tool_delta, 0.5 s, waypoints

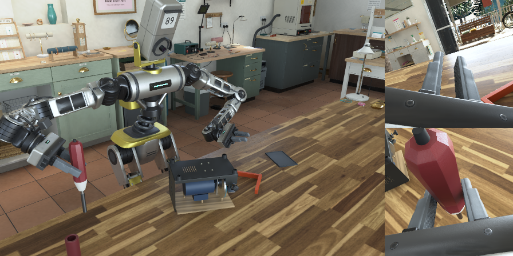R -312 461 826, 83 56 -3, -3 0 -100, 33. L 239 611 1390, 74 -22 -64, -46 54 -71, 17. Base. Camera 1531, 0 38 93, 100 0 0

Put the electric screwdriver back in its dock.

R450528488491500506490 L500500500
